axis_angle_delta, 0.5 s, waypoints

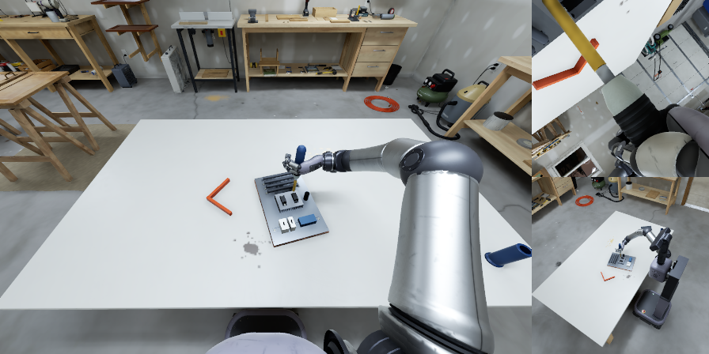R 591 -82 961, 71 70 -9, -71 68 -19, 0, tips 14 55 98, 18 60 105, 4 32 101, -10 44 100. Base. Head 0 50. Camera 129 -2 1407, 65 0 -76, 0 -100 0

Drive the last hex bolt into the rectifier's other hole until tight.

position: 0.0 0.0 0.3; rotation: -0.66 0.72 0.19 0.2; thumb: 0.0 1.0 -0.6; index: 0.0 -0.6 -0.2; middle: 0.0 -0.2 -0.1; ring: 0.0 0.1 0.1
base: 0.0 0.0 0.0
head: 0.6 0.0
